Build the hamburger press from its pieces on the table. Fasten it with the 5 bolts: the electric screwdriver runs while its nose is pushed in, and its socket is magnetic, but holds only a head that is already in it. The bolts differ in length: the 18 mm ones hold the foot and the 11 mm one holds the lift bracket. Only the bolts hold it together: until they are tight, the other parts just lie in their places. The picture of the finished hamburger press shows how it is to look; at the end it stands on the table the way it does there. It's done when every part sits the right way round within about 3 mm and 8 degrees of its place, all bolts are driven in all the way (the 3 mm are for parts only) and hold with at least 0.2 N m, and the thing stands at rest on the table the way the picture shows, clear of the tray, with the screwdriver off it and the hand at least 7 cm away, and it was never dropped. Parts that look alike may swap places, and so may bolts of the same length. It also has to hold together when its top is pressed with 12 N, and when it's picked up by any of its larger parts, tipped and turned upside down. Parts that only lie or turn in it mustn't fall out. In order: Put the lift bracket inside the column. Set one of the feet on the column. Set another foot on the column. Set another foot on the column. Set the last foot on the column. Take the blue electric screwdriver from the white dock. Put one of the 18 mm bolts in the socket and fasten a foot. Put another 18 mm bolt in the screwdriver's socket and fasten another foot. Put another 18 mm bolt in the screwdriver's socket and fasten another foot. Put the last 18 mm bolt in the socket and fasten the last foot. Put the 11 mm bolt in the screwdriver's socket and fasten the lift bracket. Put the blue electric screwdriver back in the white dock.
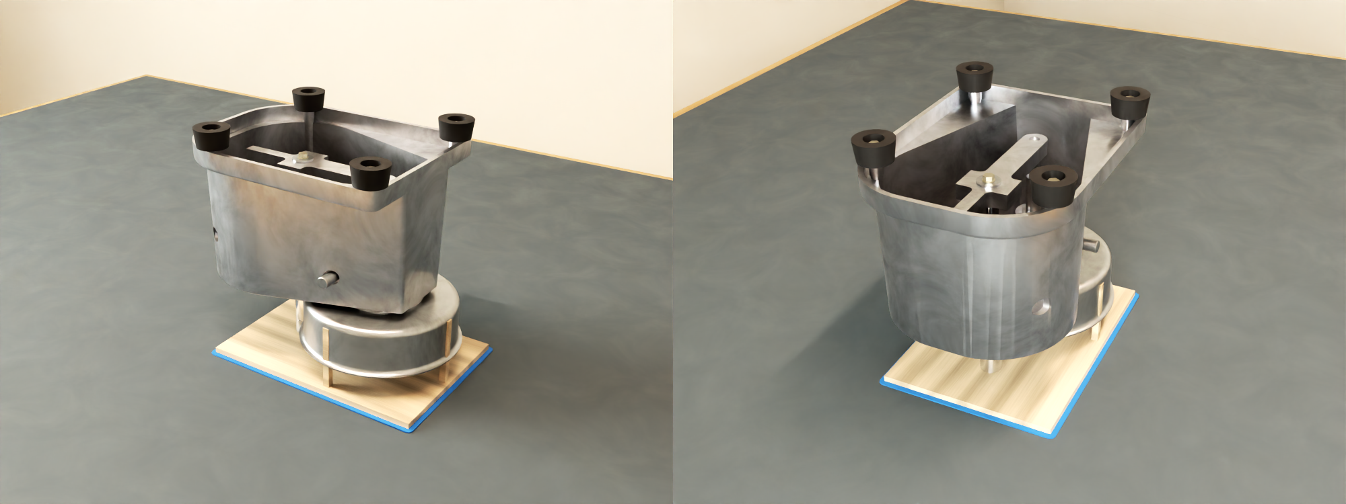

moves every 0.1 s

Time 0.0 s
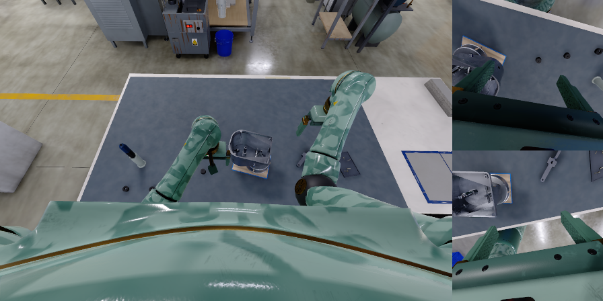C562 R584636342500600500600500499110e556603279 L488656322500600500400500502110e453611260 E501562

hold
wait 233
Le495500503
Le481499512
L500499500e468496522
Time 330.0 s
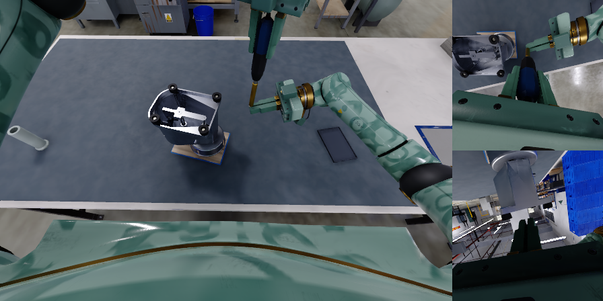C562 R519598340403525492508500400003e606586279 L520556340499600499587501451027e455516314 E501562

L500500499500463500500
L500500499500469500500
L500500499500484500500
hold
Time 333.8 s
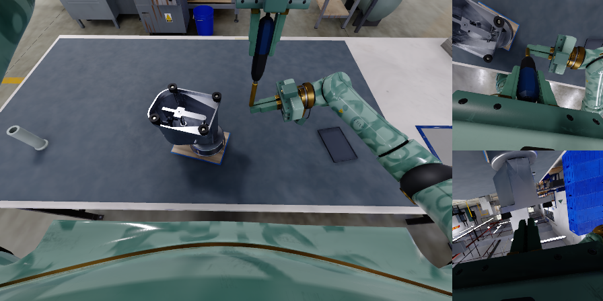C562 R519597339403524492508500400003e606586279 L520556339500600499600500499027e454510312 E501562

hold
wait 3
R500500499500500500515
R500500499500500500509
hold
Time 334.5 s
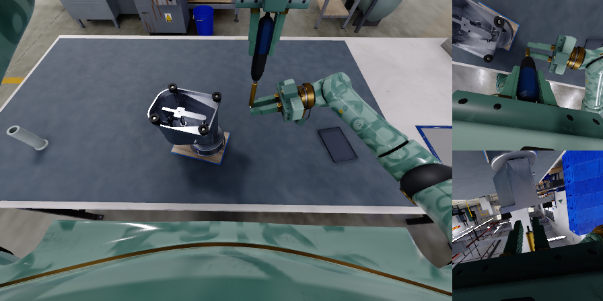C562 R520597339403524492508500400012e606586279 L520556340500600499600500499027e454510312 E501562

hold
hold
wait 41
R503499500 L499494499
R507499500 L499487498
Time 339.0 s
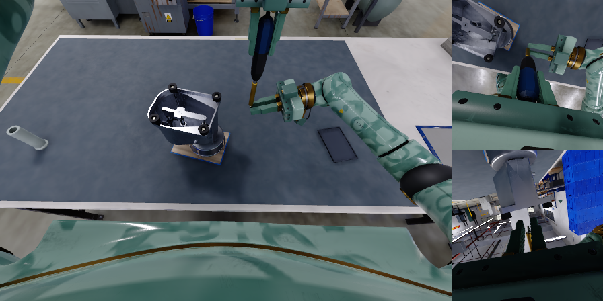C562 R520597339403524492508500400012e606586279 L520555339499600499600501499027e454510312 E501562

R513497500 L496476499
R515494499 L490467500
R506489498 L474468501
R494486497 L458476502
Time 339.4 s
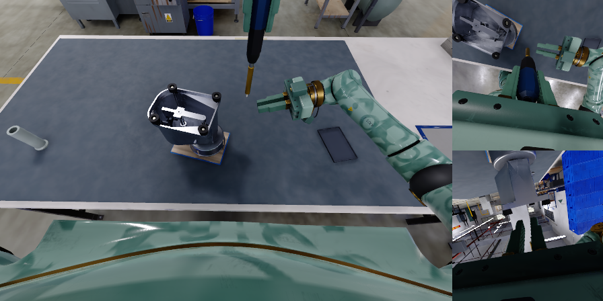C562 R524595339403524492508500400012e608584278 L514544340499600499600501499027e450503310 E501562

R490488498 L447487504
R492492498 L445496505
L447502505
R499498499 L449505504
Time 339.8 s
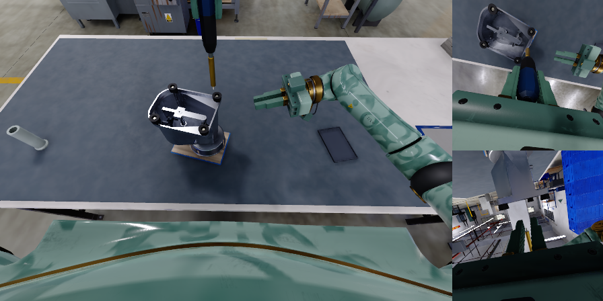C562 R522591339403524492508500400012e609583279 L492541342500600500600500499027e430503309 E501562

L449509504
L449514503
R500500499 L456524503
L466533503
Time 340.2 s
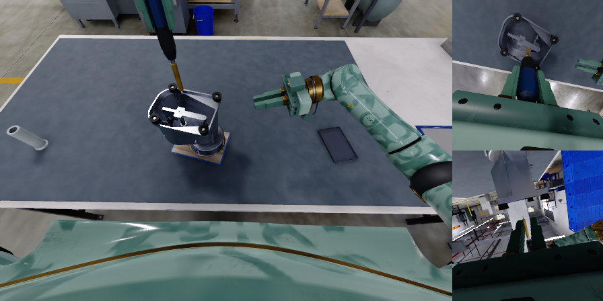C562 R522591339403524492508500400012e609583279 L471548344500600500600500499027e412510306 E501562

L480536502
L492532501
L499523500
L500515500
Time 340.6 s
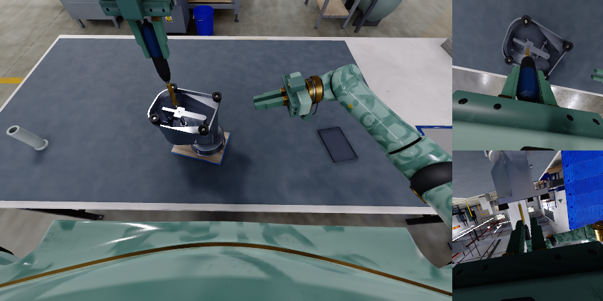C562 R522591339403524492508500400012e609583279 L465562345499600499600501499027e406520306 E501562

L500507499
L500501499
hold
hold
hold
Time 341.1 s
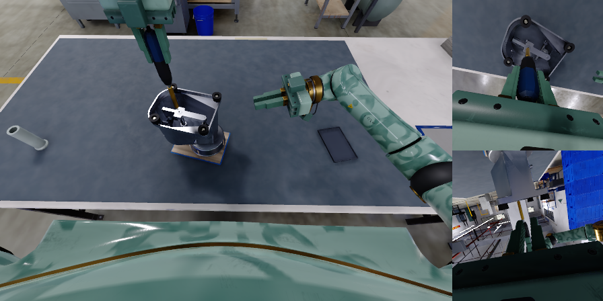C562 R522591339403524492508500400012e609583279 L465564345500600499600500499027e405521306 E501562

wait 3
L500500499
L501501500
L501502500
L501503499
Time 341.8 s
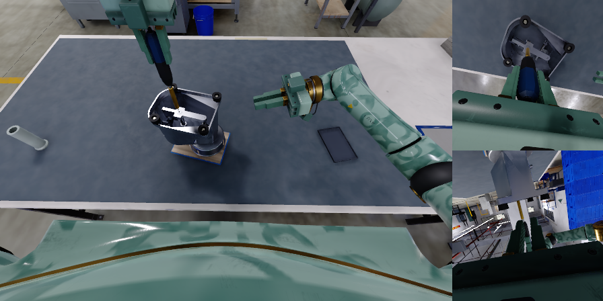C562 R522591339403524492508500400012e609583279 L466565345499600499600500499027e406522307 E501562

L500503499
L500503499
L500503499
L500503499
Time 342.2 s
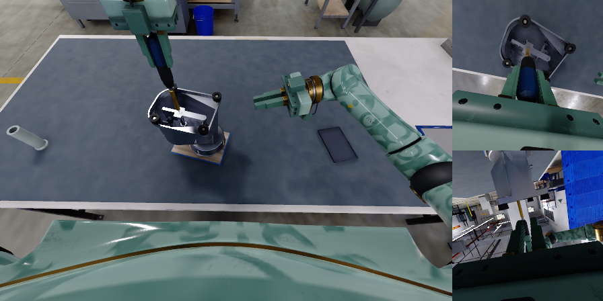C562 R522591339403524492508500400012e609583279 L466567345500600499600500499027e405523307 E501562

L500503499
L500502499
L500502500
L500502500
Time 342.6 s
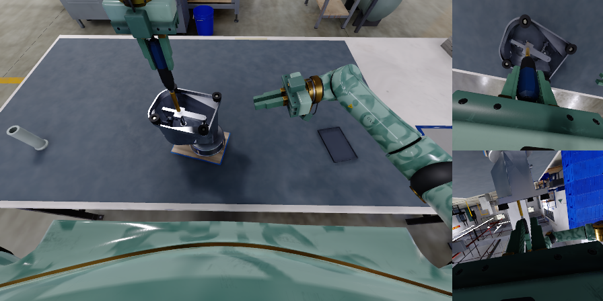C562 R522591339403524492508500400012e609583279 L466568345500600499600500499027e405524307 E501562

L500499499
hold
hold
hold
hold
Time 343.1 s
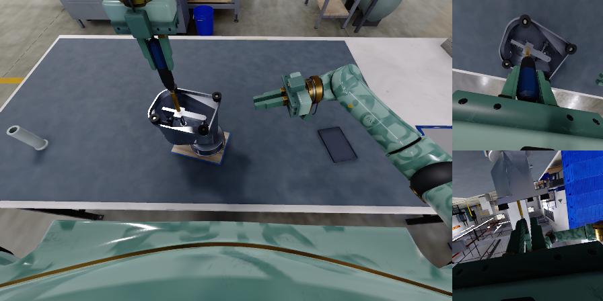C562 R522591339403524492508500400012e609583279 L466568345500600499600500499027e405524307 E501562

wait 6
L500500499
L500503499
L500504499
L500505500
hold
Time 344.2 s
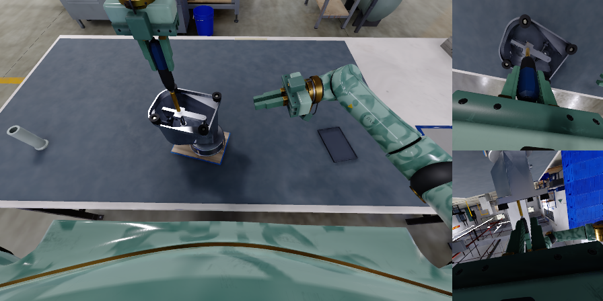C562 R522591339403524492508500400012e609583279 L466569345499600499600501499027e405524307 E501562

L500504499
L500505499
hold
hold
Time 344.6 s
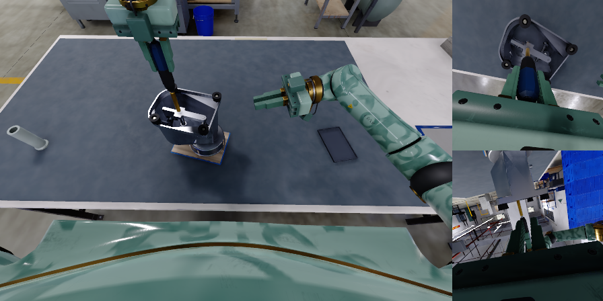C562 R522591339403524492508500400012e609583279 L466569345499600500600501499027e405525307 E501562

L499505500
hold
L500506500
hold
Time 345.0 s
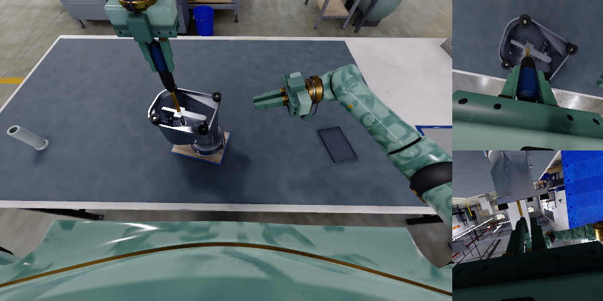C562 R522591339403524492508500400012e609583279 L466570345500600500600500499027e405525307 E501562

hold
hold
hold
hold
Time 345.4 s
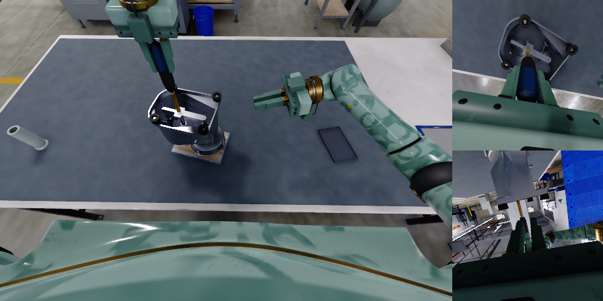C562 R522591339403524492508500400012e609583279 L466570345499600499600501499027e405525307 E501562

L499505499
hold
L500506500
hold
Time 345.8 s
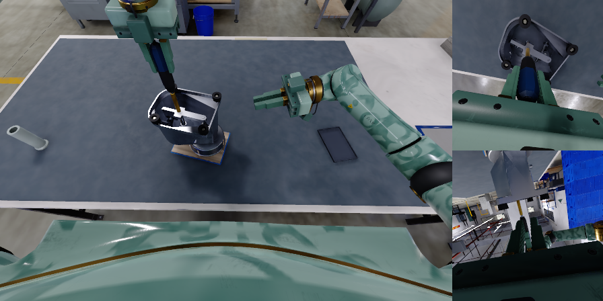C562 R522591339403524492508500400012e609583279 L466570345500600500600500499027e405525307 E501562

hold
hold
hold
L499506499
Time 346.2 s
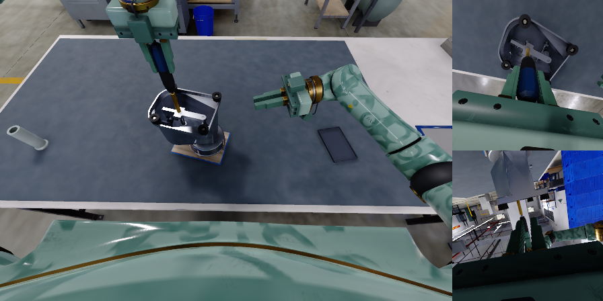C562 R522591339403524492508500400012e609583279 L466570345499600499600501499027e405525307 E501562

hold
hold
hold
hold
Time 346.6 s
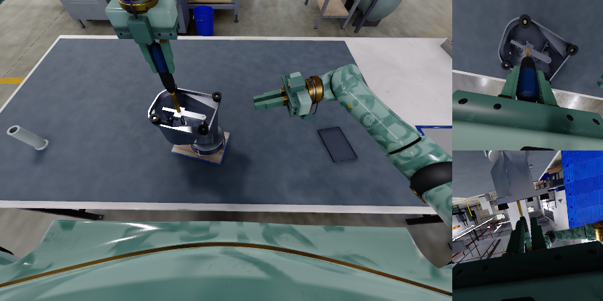C562 R522591339403524492508500400012e609583279 L466570345500600500600500499028e405525307 E501562

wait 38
R500498500 L500504500
R500495500 L500498499
R500492500 L500488499
R499491500 L500474499
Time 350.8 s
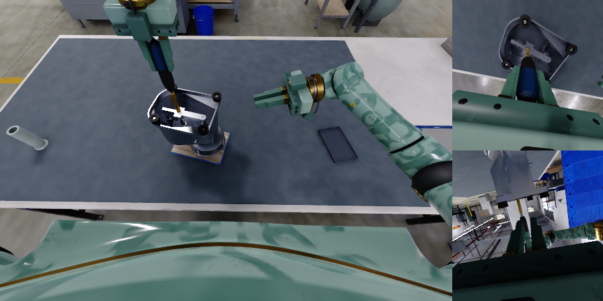C562 R522589339403524492508500400012e609582279 L466568344500600499600500499028e405524307 E501562

R499493499 L497460499
L487455499
R500499499 L473461500
L457477501
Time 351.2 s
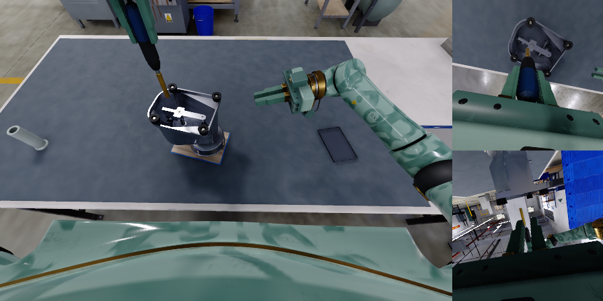C562 R521587339403524492508500400012e610582280 L462553345499600499600501499027e403514303 E501562

L447493502
L444503502
L445507501
L446510500
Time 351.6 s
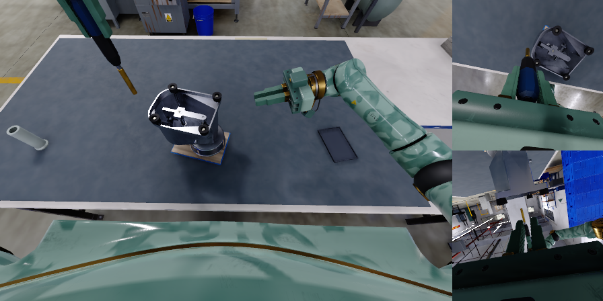C562 R522587339403524492508500400012e610582280 L439551345500600499600500499027e390517294 E501562

L446512500
L447515500
L447517500
L447517500
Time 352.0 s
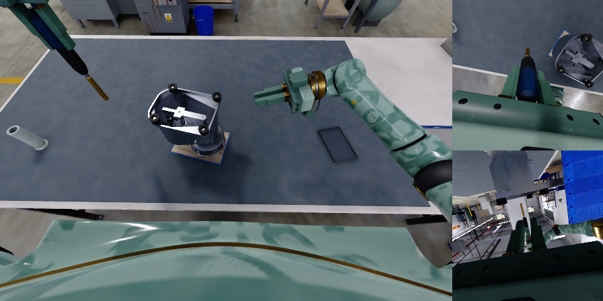C562 R522587339403524492508500400012e610582280 L413558346500600499600500499027e380524285 E501562

L447515500
L448514500
L448514501
L448514501
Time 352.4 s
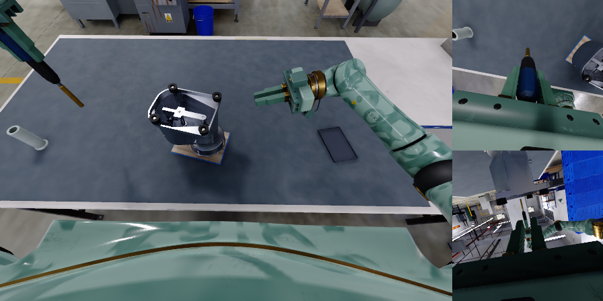C562 R522587339403524492508500400012e610582280 L393564346500600499600500499027e375530279 E501562

L450514501
L451514502
L454512502
L461510501
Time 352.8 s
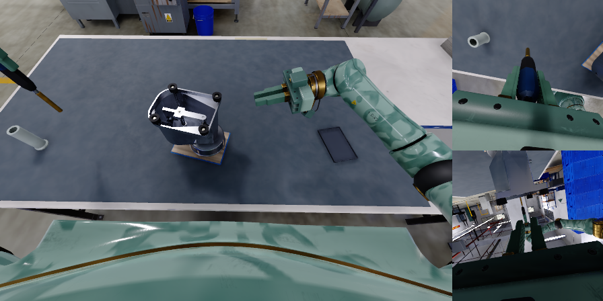C562 R522587339403524492508500400012e610582280 L370571347500600498600500499027e374534277 E501562

L470507500
L481503500
L490500500
L496499500
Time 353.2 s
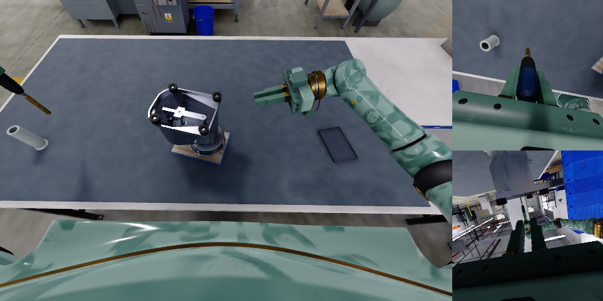C562 R522587339403524492508500400012e610582280 L358574347500600499600500499027e375535278 E501562

hold
hold
hold
B500501500
B498506500
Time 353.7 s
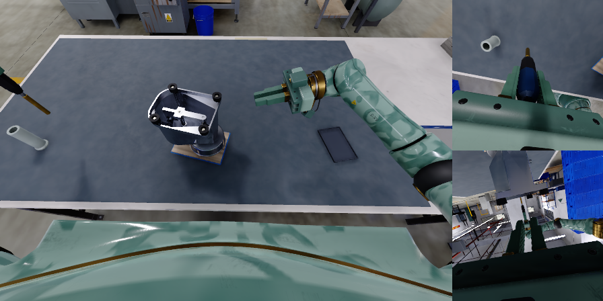C562 R522588339403524492508500400012e610582280 L358574347499600499600501499027e375535278 E501562

B496514500
B494524500
B492532500
B490537500
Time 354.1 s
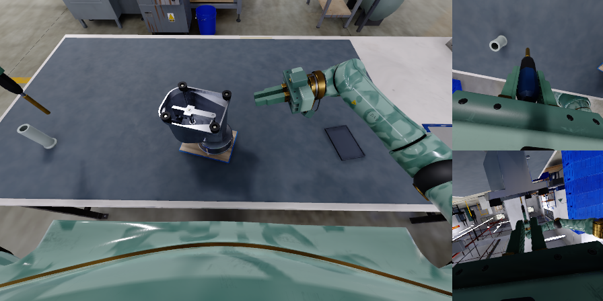C562 R522588339403524492508500400012e610582280 L358574347499600499600501499027e375535278 E501562

B489541500
B489542499
B489540499
B490537500
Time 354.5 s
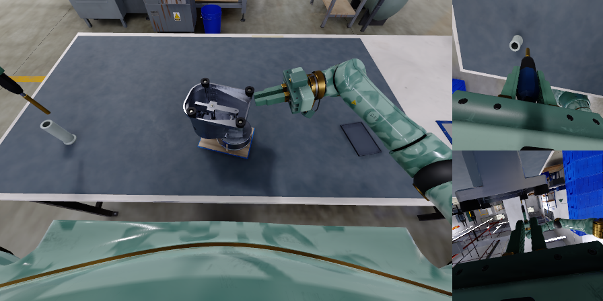C562 R522587339403524492508500400012e608582279 L358574347500600499600500499027e373535278 E501562

B492530500
B494522500
B496513500
hold
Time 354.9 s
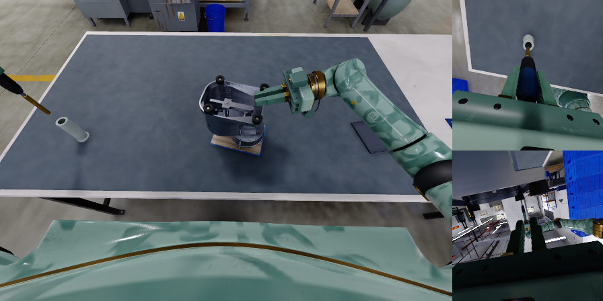C562 R522587339403524492508500400012e610582279 L358574347500600499600500499027e375535278 E501562

hold
hold
hold
hold
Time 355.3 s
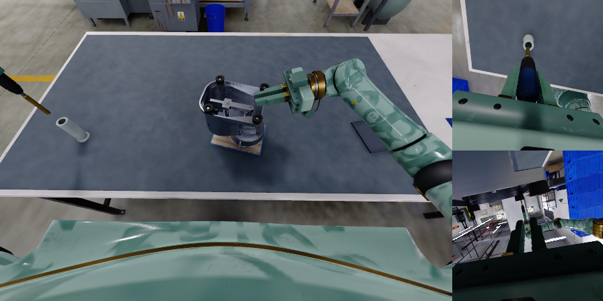C562 R522588339403524492508500400012e610582280 L358574347499600499600501499027e375535278 E501562

hold
hold
hold
hold
hold
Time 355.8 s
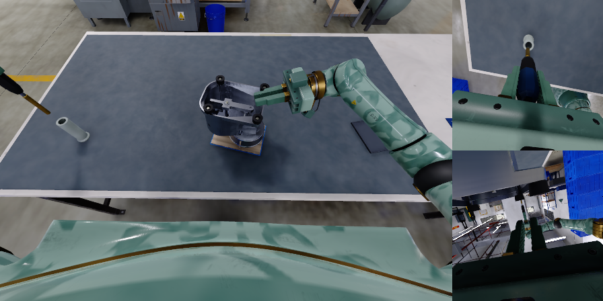C562 R522588339403524492508500400012e610582280 L358574347499600499600501499027e375535278 E501562

hold
L501501499
L502505499
L501510500
L501514500
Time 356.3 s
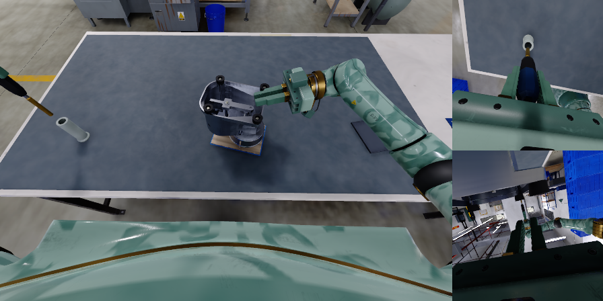C562 R522587339403524492508500400012e610582280 L358577347499600499600500499027e375536278 E501562

L501513500500499500500
L500508499
L500503499
hold
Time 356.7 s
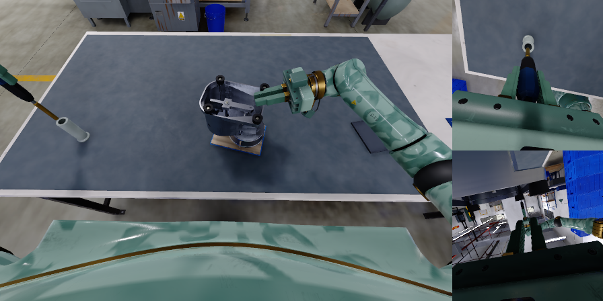C562 R522587339403524492508500400012e610582280 L358581347500600499600500500027e374538277 E501562

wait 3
E501500
E516500
E544500
E578500
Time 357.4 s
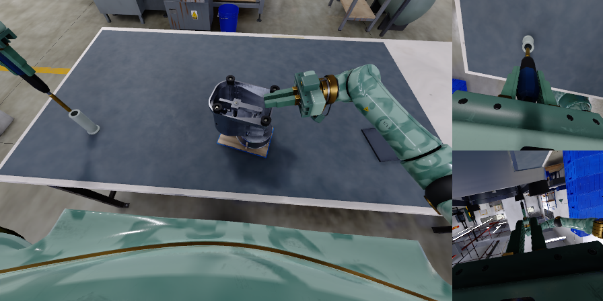C562 R532588336403524502498500400012e613582268 L370581361499600499599500489027e379538291 E507562

E606500
E618500
E612500
L500499499 E588500
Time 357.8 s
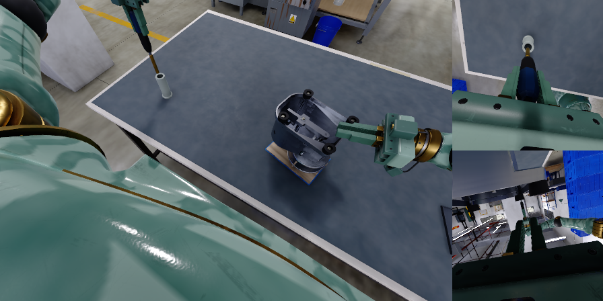C562 R574588311415524547452500412012e614582213 L443581409499600499583500444027e417538342 E535562

E554500
hold
hold
hold
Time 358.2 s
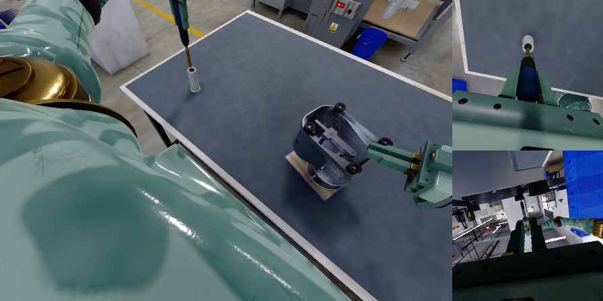C562 R583588301422524558441500420012e610582199 L465582415499600499575500434027e431538353 E542562

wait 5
L500499499
L501503499
L501507500
L501509500
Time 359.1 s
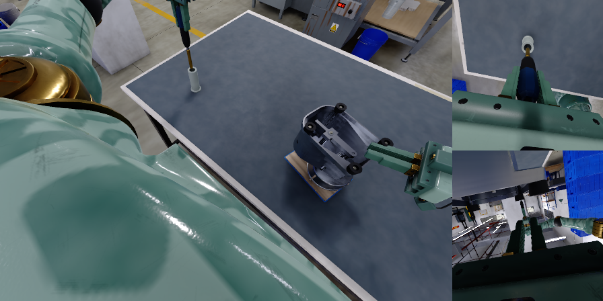C562 R583588301422524558440500420012e610582199 L466583415499600499575500434027e432539353 E543562

L501510500
L500511500
L499513499
L499518498
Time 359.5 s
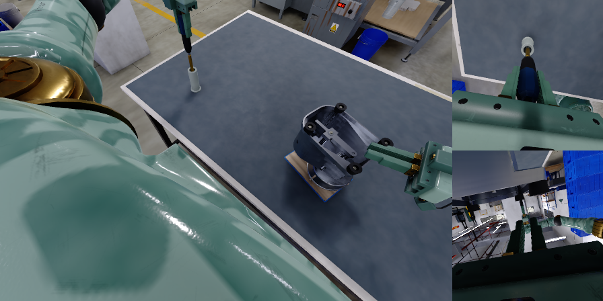C562 R583588301422524558440500420012e610582199 L467589415499600499575500434027e432541353 E543562

L499524498
L500525499
L500525500
L500525500
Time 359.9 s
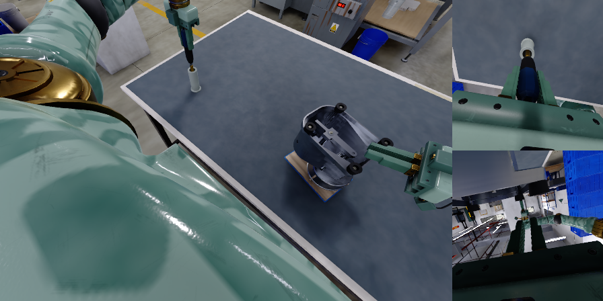C562 R583588301422524558440500420012e610582199 L467601415499600499575500433027e432545352 E543562

L500522500
L500516500501500500500
L500510499
hold
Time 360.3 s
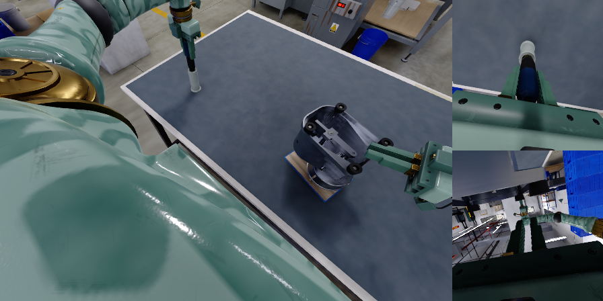C562 R583588301422524558440500420012e610582199 L467609415499600500575501433027e432548352 E543562

hold
hold
L500499500
hold
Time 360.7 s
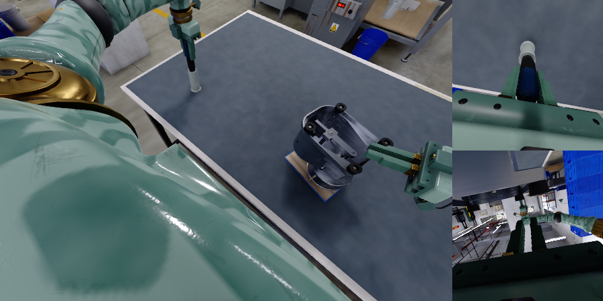C562 R583588301422524558440500420012e610582199 L467609415499600500575501433027e432548352 E543562

hold
hold
L500500499
L500501499
L500502500
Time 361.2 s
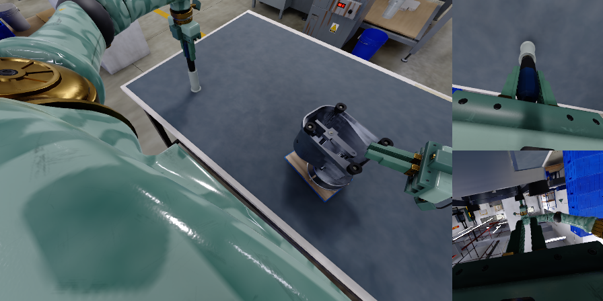C562 R583588301422524558440500420012e610582199 L467610415498600500575501433027e432548352 E543562

L500503500
L500503499
L500498499
hold
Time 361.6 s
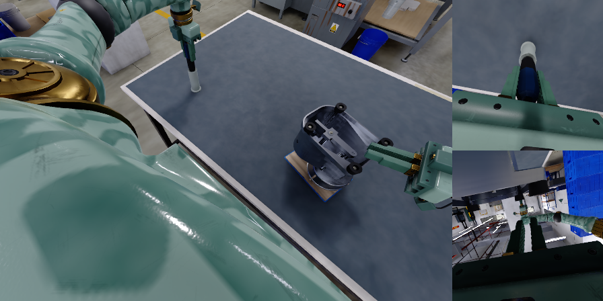C562 R583588301422524558440500420012e610582199 L466610416499600500575501433027e432549352 E543562

hold
hold
hold
hold
L500500499500500500522
